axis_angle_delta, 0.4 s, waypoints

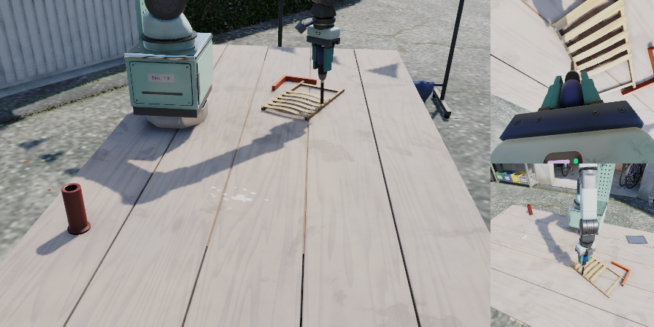R 452 110 149, 4 -2 -100, -74 67 -4, 34. Camera 402 -1425 634, -11 87 -48, 99 13 0

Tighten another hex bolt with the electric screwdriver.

position: -0.2 0.1 -0.3; rotation: 0.83 0.54 0.12 0.8; gripper: 0.0
